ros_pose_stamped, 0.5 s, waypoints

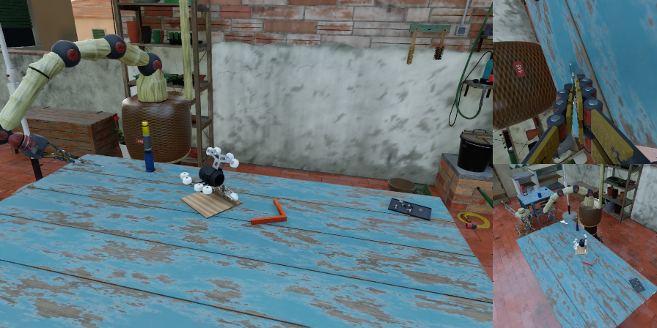R 534 -155 87, -70 41 -59, 51 -31 -81, 2. Base. Camera 1635 923 664, -89 -21 -41, -24 97 2
pose: {position: {x: 0.5341, y: -0.1552, z: 0.0866}, orientation: {x: -0.776, y: -0.440, z: 0.226, w: 0.392}}
gripper: {position: 0.0018}
base: {forward: 0.0000, left: 0.0000, turn_left: 0.000}

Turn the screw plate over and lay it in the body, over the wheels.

pose: {position: {x: 0.5320, y: -0.1541, z: 0.1335}, orientation: {x: -0.724, y: -0.513, z: 0.158, w: 0.433}}
gripper: {position: 0.0000}
base: {forward: -0.0002, left: -0.0007, turn_left: 0.000}
